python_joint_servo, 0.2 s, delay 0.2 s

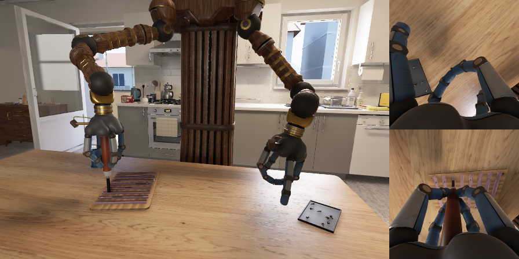R joints 43 74 -112 87 75 -67 -96, 691 -231 128, 0 1 -100, -83 56 0, 22, tips 0 -24 177, 20 -1 178, 1 17 177, -20 3 177. L joints 74 41 -89 91 55 -84 112, 619 351 79, 5 -27 -96, 12 -95 28, 0, tips 0 7 162, 126 0 172, 0 -8 162, -129 0 171. Torso joints 496. Base. Camera 1362 241 408, -96 -21 -20, -22 98 1
right.servo_j([0.745, 1.295, -1.958, 1.517, 1.302, -1.176, -1.670])
right.gripper.move(0.022)
right.move_thumb(0.000, -0.024, 0.177)
right.move_index(0.020, -0.001, 0.178)
right.move_middle(0.001, 0.017, 0.177)
right.move_ring(-0.020, 0.003, 0.177)
left.servo_j([1.299, 0.710, -1.560, 1.585, 0.961, -1.466, 1.959])
left.gripper.move(0.000)
left.move_thumb(0.000, 0.007, 0.162)
left.move_index(0.126, 0.000, 0.172)
left.move_middle(0.000, -0.008, 0.162)
left.move_ring(-0.129, 0.000, 0.171)
torso.move(0.496)
base.move(0.000, 0.000, 0.000)

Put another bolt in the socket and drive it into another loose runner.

right.servo_j([0.735, 1.263, -1.972, 1.474, 1.294, -1.151, -1.690])
right.gripper.move(0.007)
right.move_thumb(0.000, 0.003, 0.160)
right.move_index(-0.022, 0.000, 0.147)
right.move_middle(0.000, -0.022, 0.148)
right.move_ring(0.017, 0.000, 0.150)
left.servo_j([1.262, 0.717, -1.556, 1.582, 1.069, -1.437, 1.703])
left.move_thumb(0.000, 0.005, 0.161)
left.move_index(0.127, 0.000, 0.171)
left.move_middle(0.000, -0.004, 0.160)
left.move_ring(-0.135, 0.000, 0.167)
torso.move(0.494)
